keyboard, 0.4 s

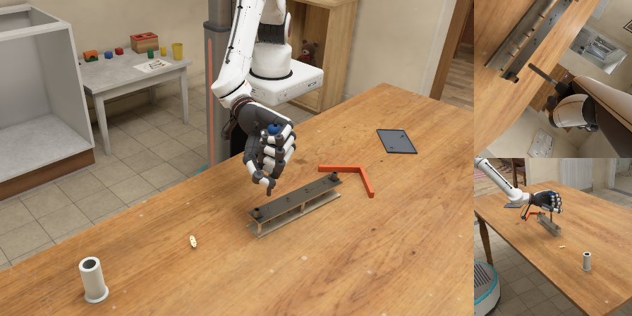R 57 525 724, -24 16 -96, 96 18 -20, 0, tips 49 92 145, 30 59 90, 8 56 92, -14 51 86, -30 48 82. Base. Camera 717, 1 55 84, 100 -1 0

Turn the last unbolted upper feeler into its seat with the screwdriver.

> d2 f20 w1
